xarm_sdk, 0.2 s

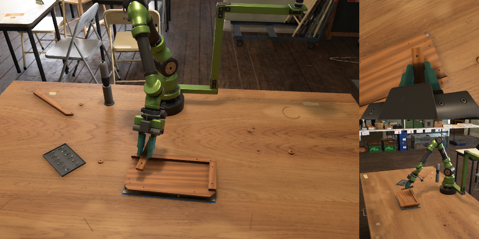R 418 -31 96, 52 -12 -85, -24 -97 0, 24. Camera 1165 121 830, -79 -4 -61, -6 100 1
arm.set_servo_cartesian([418.4, -31.3, 96.1, -179.7, -32.0, -13.8])
arm.set_gripper_position(221)

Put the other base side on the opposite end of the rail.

arm.set_servo_cartesian([427.4, -52.1, 88.4, -179.7, -37.7, -9.3])
arm.set_gripper_position(0)
